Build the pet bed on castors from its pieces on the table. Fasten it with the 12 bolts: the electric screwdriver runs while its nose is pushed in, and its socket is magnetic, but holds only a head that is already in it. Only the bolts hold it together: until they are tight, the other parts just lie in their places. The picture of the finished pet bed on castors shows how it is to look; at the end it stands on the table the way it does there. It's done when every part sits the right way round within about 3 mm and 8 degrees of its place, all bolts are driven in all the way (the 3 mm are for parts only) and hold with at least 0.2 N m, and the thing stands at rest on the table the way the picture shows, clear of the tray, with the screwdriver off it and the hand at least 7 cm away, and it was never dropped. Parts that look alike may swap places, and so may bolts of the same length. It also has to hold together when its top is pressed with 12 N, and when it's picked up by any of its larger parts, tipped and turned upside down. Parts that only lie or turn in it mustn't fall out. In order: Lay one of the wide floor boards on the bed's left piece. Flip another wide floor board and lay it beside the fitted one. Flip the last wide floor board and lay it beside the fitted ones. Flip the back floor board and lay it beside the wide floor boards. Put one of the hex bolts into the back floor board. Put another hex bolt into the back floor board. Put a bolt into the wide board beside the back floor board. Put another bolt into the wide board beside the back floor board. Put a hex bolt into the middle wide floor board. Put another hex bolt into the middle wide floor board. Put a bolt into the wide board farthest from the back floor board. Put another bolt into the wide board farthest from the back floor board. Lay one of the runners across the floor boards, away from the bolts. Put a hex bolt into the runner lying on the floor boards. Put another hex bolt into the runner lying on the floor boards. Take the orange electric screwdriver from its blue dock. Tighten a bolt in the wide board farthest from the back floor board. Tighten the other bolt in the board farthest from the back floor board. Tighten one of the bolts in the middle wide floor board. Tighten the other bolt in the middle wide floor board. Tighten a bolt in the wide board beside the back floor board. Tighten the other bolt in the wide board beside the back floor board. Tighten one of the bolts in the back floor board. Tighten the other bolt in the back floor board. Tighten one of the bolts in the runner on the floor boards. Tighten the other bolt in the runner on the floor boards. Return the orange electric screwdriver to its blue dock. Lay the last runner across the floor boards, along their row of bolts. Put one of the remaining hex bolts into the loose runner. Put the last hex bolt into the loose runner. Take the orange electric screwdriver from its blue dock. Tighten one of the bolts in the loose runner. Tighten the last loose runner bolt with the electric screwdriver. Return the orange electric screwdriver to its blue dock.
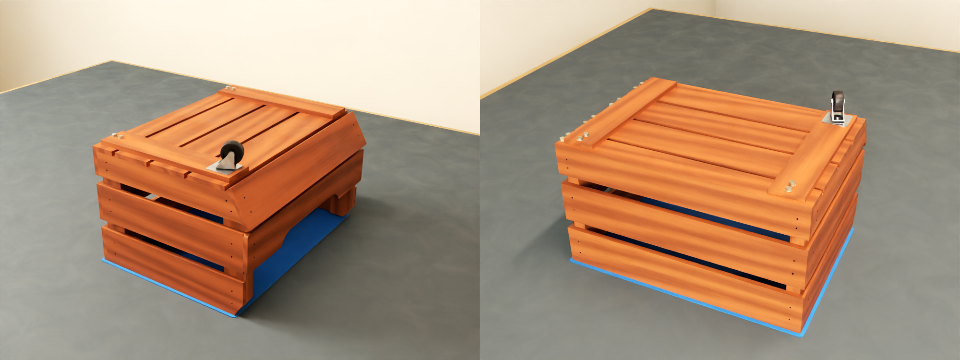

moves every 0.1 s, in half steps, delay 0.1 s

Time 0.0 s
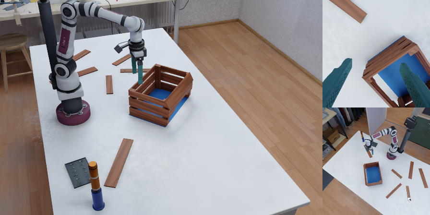C538 R478715578501600500466501594080

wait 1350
R499496504500498500496
R498490516500492500500
R496488537500488500496
R492494565500486500500
R486504588500486500497
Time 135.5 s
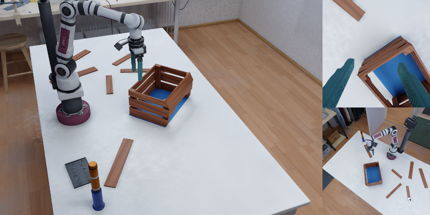C538 R478713583501600500461501592073

R483514602500486500500
R479520606502488501496
R479524606503488500500
R478526605503490500500
R474528602504490501500
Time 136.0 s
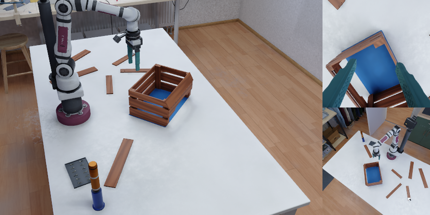C538 R472717609502600499450502587066

R473530601504490501500
R471530600504490501500
R470532599503492500500
R470534599502492501500
R468536597503492502500
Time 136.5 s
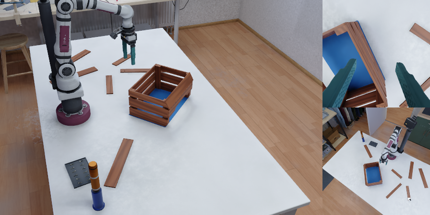C538 R464726637502600498443502582066

R464538599504492501500
R460538598504492501500
R459538596503492500500
R461538594504494501500
R458538592504494501500
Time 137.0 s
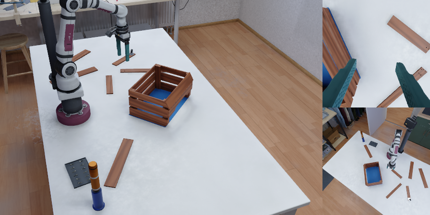C538 R453736661502600499438502578066

R453536591504494501500
R449536592504492501500
R446536593503492502500
R446536590502494501500
R446534587503494500500
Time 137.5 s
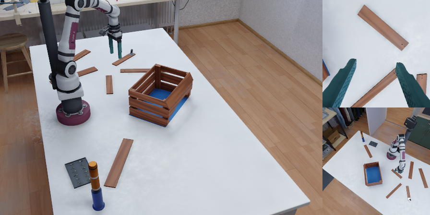C538 R440745684501600498433502574066

R439534587504494501500
R434534583504494501500
R432532579503494502500
R432530576503494502500
R429530576503494502500
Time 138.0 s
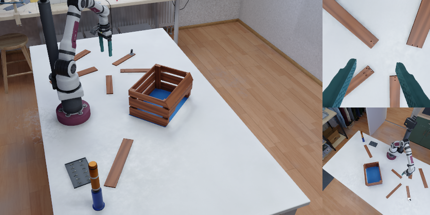C538 R425753702501600499429502571066

R424532575503494500500
R419534573503494500500
R417536569503494502500
R415536565503494502500
R413534561503494502500
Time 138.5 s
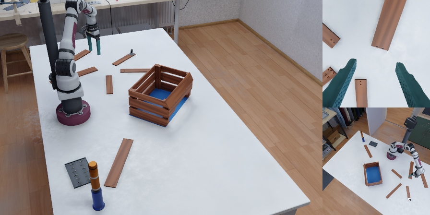C538 R402762721501600499425502566066

R411534557503494502500
R411536554503494502500
R408534552502494501500
R407532549502492501500
R407532546503490502500
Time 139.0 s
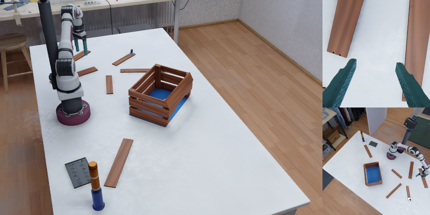C538 R381769733501600499422502562066

R411538541503490502500
R418544539503488502500
R437546531502488501500
R462542518502492501500
R485532509
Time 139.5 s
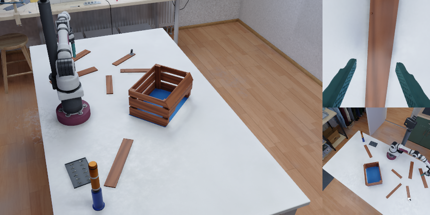C538 R361779741501600499416502555066

R498516503
hold
hold
hold
hold
hold
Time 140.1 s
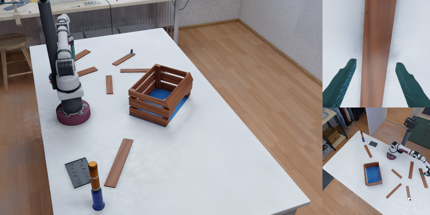C538 R360782742501600500416501554066

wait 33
R502506501
R503518502
R503526502
R502524501
R503518500
R501512498
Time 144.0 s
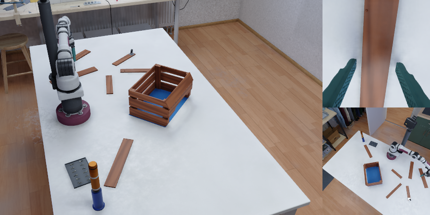C538 R361787742501600500416501554066

R500508500
R500506500
hold
hold
hold
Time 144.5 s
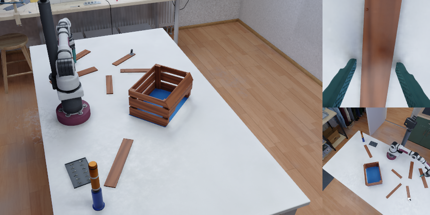C538 R361789742501600500416501554066

R500500500500500500460
R500500500500500500460
R500500500500500500460
R500500500500500500460
R500500500500500500460
R500500500500500500490
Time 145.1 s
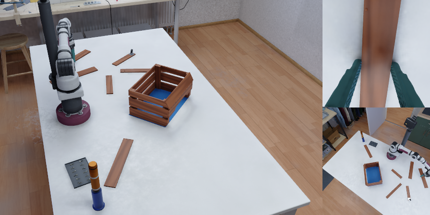C538 R361789742501600500416501554049

R500496500500500500490
R500490500500500500490
R500484500
R500482500
R500486500
hold
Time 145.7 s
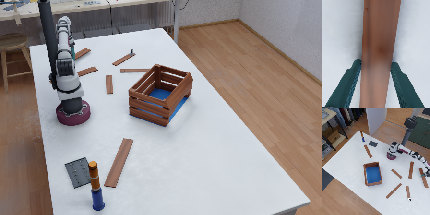C538 R361786742501600500416501554049

hold
hold
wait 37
R504494498
R514484496
R532472489501498498500
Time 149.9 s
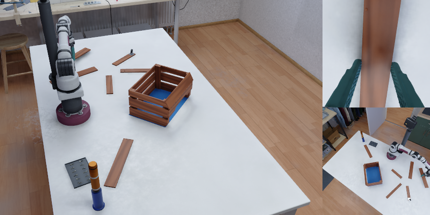C538 R362785742501600500416501554049

R557466477500498497500
R579462466
R591462457497498498500
R596464454
R596470451
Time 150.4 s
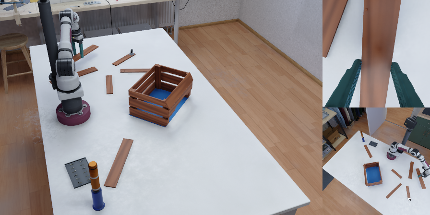C538 R379776735501600501415501553049

R594474450
R595474448497498498500
R595472445
R593472441
R590472439497500498500
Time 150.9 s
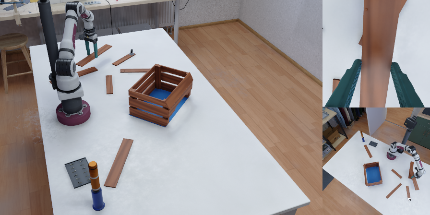C538 R404769722502600501414501552049

R588474437
R587472436
R587472436497498498500
R585472435
R585472435
